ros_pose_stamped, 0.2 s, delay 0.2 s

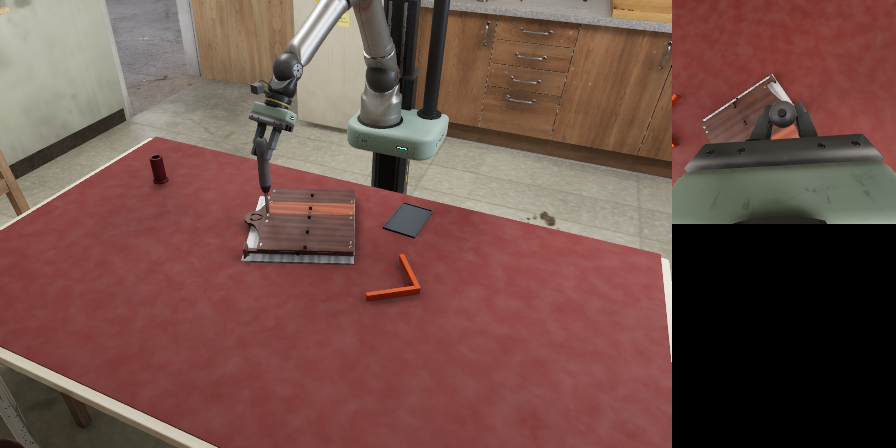R 679 -107 991, 57 -9 -81, -15 -99 0, 31. Base. Camera 1690 539 1616, -75 -32 -58, -40 92 0
pose: {position: {x: 0.6787, y: -0.1072, z: 0.9906}, orientation: {x: 0.950, y: -0.072, z: 0.303, w: 0.023}}
gripper: {position: 0.0308}
base: {forward: 0.0000, left: 0.0000, turn_left: 0.000}

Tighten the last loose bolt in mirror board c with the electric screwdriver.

pose: {position: {x: 0.6785, y: -0.1067, z: 0.9849}, orientation: {x: 0.950, y: -0.072, z: 0.304, w: 0.023}}
gripper: {position: 0.0003}
base: {forward: 0.0000, left: 0.0002, turn_left: 0.000}
